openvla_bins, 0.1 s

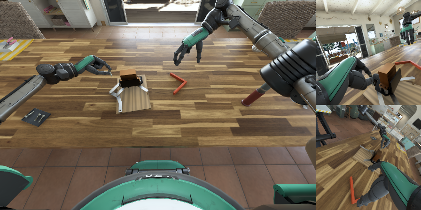R 147 -214 517, -1 63 78, -98 14 -13, 96, tips 15 -10 124, 23 103 125, 7 104 125, -10 40 66, -21 39 60. L -257 -177 544, 63 19 76, -30 95 1, 0, tips 15 -37 124, 16 -58 126, 7 -45 63, -10 -43 56, -22 -42 51. Base. Head -1 49. Camera 506, 0 -54 -84

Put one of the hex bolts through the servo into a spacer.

128 128 128 128 128 128 255 128 128 128 128 128 128 128 128 128 128 128 128 128 128 128 133 130 133 128 129 128 1 128 128 128 128 128 128 128 128 128 128 128 128 128 128 128 128 128 128 128 128
